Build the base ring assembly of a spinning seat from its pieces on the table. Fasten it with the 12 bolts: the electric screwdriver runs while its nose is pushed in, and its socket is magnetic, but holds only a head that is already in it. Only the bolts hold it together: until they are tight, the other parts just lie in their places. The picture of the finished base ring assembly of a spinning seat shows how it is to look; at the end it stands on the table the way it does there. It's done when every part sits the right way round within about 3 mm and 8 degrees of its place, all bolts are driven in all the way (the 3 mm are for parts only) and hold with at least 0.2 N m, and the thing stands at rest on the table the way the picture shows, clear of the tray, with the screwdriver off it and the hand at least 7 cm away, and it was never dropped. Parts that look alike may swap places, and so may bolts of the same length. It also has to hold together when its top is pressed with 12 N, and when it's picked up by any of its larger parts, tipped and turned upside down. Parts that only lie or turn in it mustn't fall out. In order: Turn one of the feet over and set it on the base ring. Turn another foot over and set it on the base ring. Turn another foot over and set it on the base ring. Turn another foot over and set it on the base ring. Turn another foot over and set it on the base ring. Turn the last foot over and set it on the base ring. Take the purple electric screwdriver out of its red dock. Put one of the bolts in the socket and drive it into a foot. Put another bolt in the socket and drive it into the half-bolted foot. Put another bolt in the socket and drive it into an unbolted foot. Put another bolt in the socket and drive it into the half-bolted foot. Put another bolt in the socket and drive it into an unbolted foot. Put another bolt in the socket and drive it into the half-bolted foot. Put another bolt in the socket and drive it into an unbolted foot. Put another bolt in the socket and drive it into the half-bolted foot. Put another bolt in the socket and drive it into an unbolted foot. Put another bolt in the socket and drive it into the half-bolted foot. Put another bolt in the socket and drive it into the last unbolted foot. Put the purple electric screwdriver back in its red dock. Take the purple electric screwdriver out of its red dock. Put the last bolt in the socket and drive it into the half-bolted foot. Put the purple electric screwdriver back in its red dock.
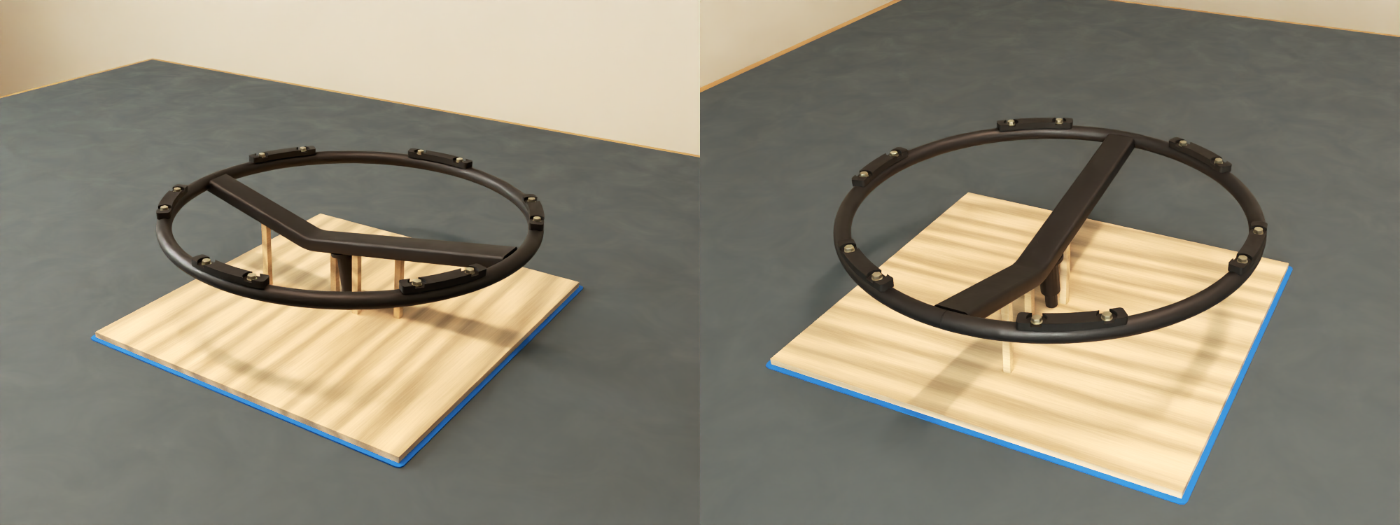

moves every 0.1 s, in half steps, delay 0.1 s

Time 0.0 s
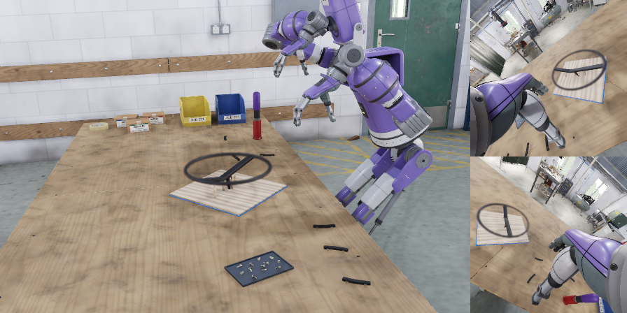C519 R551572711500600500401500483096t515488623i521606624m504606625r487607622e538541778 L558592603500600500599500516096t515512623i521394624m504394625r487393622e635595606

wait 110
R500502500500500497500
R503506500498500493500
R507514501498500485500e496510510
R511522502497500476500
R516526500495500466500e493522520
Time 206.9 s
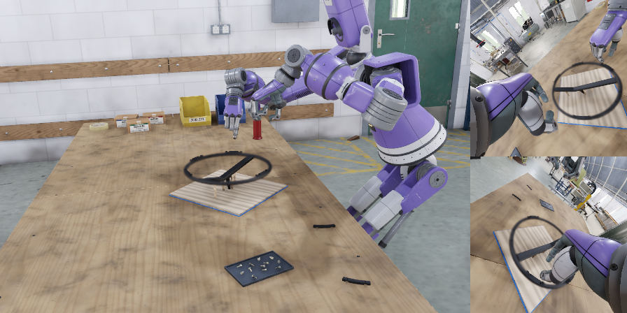C519 R495619662493600499492499400012t515528625i515566626m506543574r490540566e536602739 L520591597500600500599500489011t518472607i517434608m506456574r490460566e597573547

B500532500
B500534500
B500537500
B500539500
L500502497 B500538500
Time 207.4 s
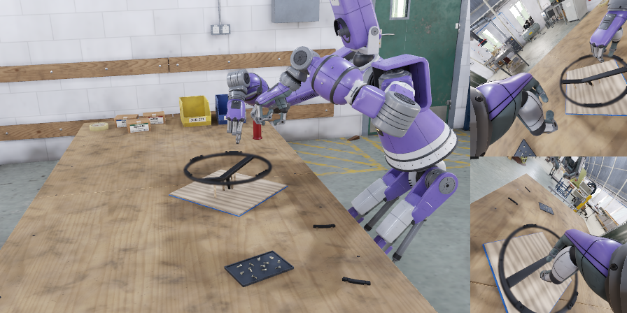C519 R497619645493600499492499400012t515528625i515566626m506543574r490540566e539602721 L522592580500600500599500489011t518472607i517434608m506456574r490460566e600573529

B500537500
B500535500
B500533500
B500530500
B500527500
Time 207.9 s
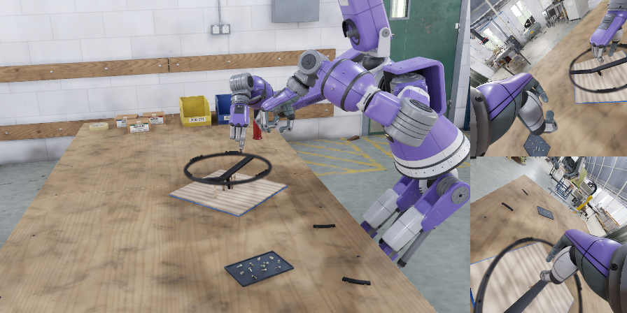C519 R500619626493600500492499400012t515528625i515566626m506543574r490540566e542602703 L525592561500600500599500489011t518472607i517434608m506456574r490460566e602573512

B500522500
B500517500
B500511500
B500506500
hold
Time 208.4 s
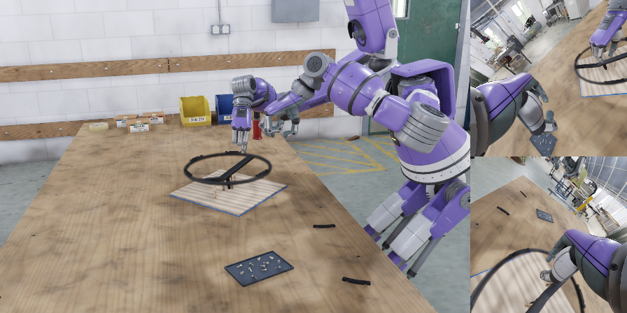C519 R502619617493600500492499400012t515528625i515566626m506543574r490540566e543602696 L527592552500600500599500489011t518472607i517434608m506456574r490460566e604573504

hold
hold
hold
hold
hold
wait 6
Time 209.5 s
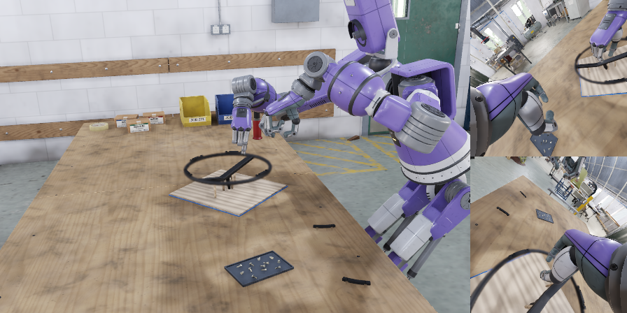C519 R502619617493600500492499400012t515528625i515566626m506543574r490540566e543602695 L527592552500600500599500489011t518472607i517434608m506456574r490460566e604573504

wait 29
L501500498
L506502490504494498500
L515506474508484497500
L529512449515470495500
L542518428519458493500
L554524417524450491500
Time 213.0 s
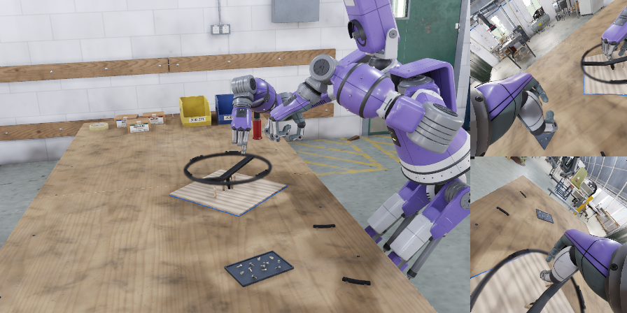C519 R502619617493600499492499400012t515528625i515566626m506543574r490540566e543602695 L532594543502599510600497508011t518472607i517434608m506456574r490460566e615572501

L559528411524448491500
L561536412519448490500
L561544410515448489500
L557552414511452491500
L554558417505454491500
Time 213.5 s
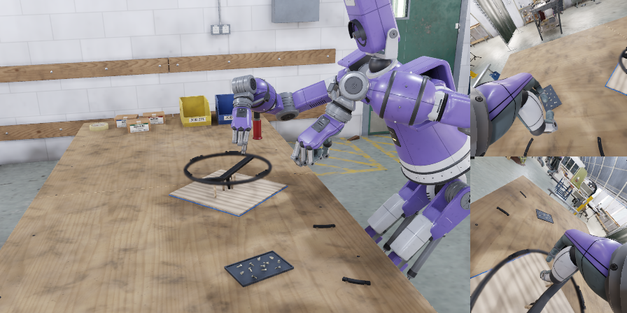C519 R502619617493600499492499400012t515528625i515566626m506543574r490540566e543602695 L548604521501596527585485550011t518472607i517434608m506456574r490460566e641566501

L553562421499456492500e556482515
L551560427497458492500
L551562433492462493500
L553564437487466494500
L550568440481470494500
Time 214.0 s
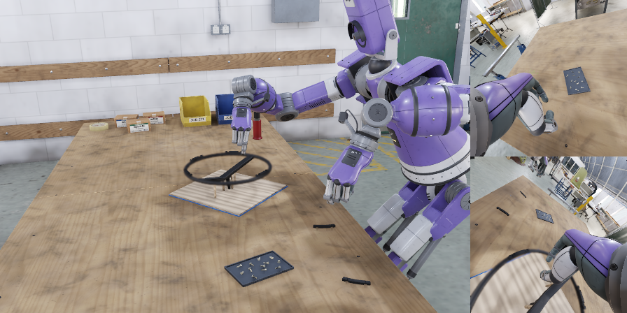C519 R502619617493600499492499400012t515528625i515566626m506543574r490540566e543602695 L561620502498597523561483577011t518472607i517434608m506456574r490460566e653561505

L546568442478472494500
L543572439478474494500e503502500
L541572438477476496500
L539574444479478497500
L537574455483482495500
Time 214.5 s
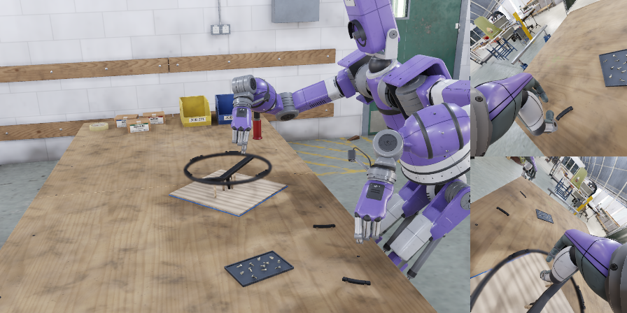C519 R502619617493600500492499400012t515528625i515566626m506543574r490540566e543602695 L572639486499600505541496591011t518472607i517434608m506456574r490460566e653560505

L520558475490490496500
L505540491
L498522499
hold
hold
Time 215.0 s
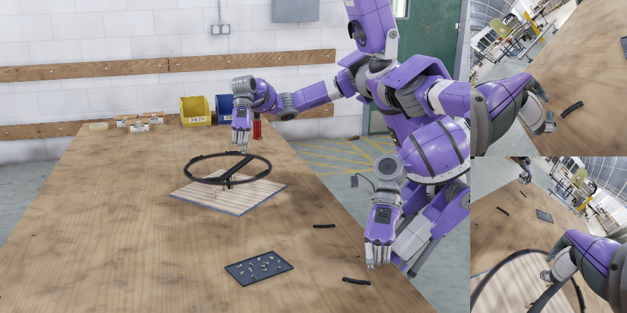C519 R502619617493600500492499400012t515528625i515566626m506543574r490540566e543602695 L575648482500600500537500593011t518472607i517434608m506456574r490460566e650562504

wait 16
Li500501500
L495506503i500502499
L483514507t500497499i501503499m501500497r500500498
L468530512i501503499r500500497
L450542517497500500500i500503499m500500497
L454548516t499501501i499499501m500500503r500500502
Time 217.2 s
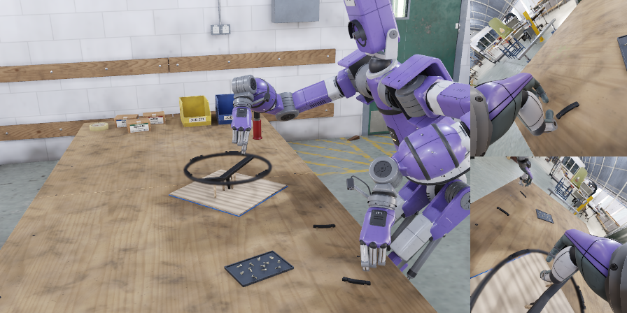C519 R502619617493600500492499400012t515528625i515566626m506543574r490540566e543602695 L572651484500600501537499593008t518470606i518437607m506456572r490460564e647565503

L471548509m500500503
L490540502
L497526500
L497514500
hold
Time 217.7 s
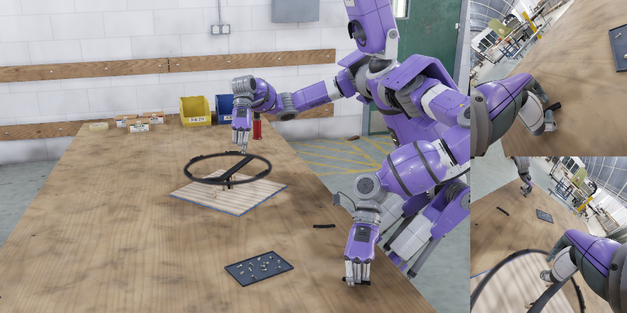C519 R502619617493600500492499400012t515528625i515566626m506543574r490540566e543602695 L565662486500600499537501593009t517470607i517436608m506456574r490460566e637573501

hold
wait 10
L502502501
L503504500
hold
L501504498
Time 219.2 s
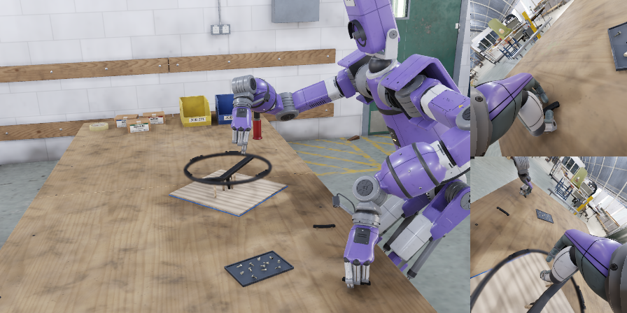C519 R502619617493600500492499400012t515528625i515566626m506543574r490540566e543602695 L565663486500600499537501593009t517470607i517436608m506456574r490460566e637573501

L500504500
L500504500
L500504500
L500500500
Lt501500500
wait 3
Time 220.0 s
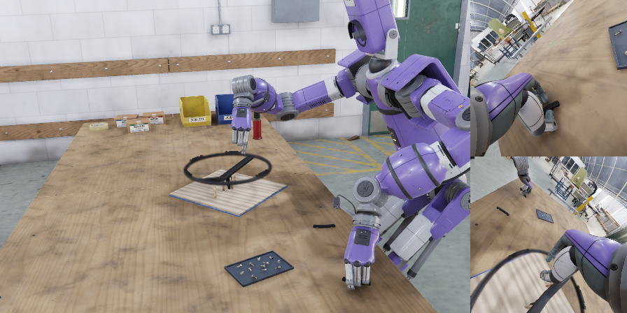C519 R502619617493600500492499400012t515528625i515566626m506543574r490540566e543602695 L565663485500600499537501593009t518471607i518436608m506456574r490460566e637573501

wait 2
Lt500495500i501505500
hold
Li501505500
Li501505500
Li500505500
Lt500498500i500505500
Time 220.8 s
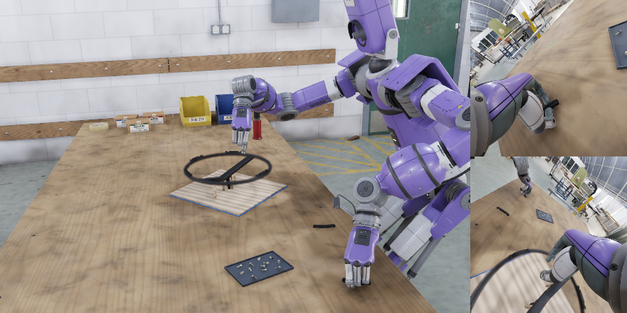C519 R502619617493600500492499400012t515528625i515566626m506543574r490540566e543602695 L565663485500600499537501593001t518466607i519443608m506456574r490460566e637573501

Lt500501499i500501499
Lt500499498i500502498m500500498r500500498
Lm500500497r500500497
Lt500496499i500503499m500500497
Lt500497499m500500497r500500497
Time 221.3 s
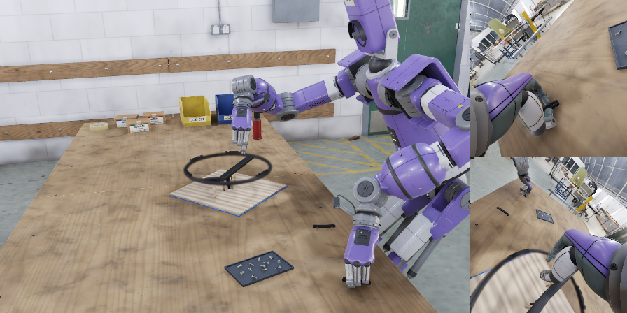C519 R502619617493600500492499400012t515528625i515566626m506543574r490540566e543602695 L565663485500600499537501593001t518466606i519444608m507456571r490459563e637573501

Lm500500497r500500497
Lm500500497
Lm500500497r500499498
hold
hold
hold
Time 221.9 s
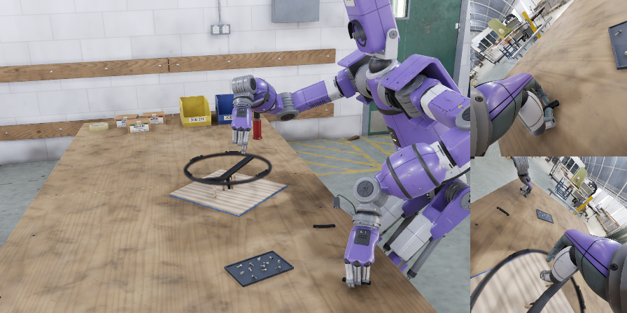C519 R502619617493600500492499400012t515528625i515566626m506543574r490540566e543602695 L565663485500600499537501593001t518466606i519444608m507456567r490459559e637573501

Li501504498r500500499
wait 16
R500500500498502499500t500498500i500502500 L500498500
R496496502495506493500t500496500i500503500 L502492501
R492490503490514484500 L502482501
R486484507483524471500 L500468500
R484480510476532460500 L497452500
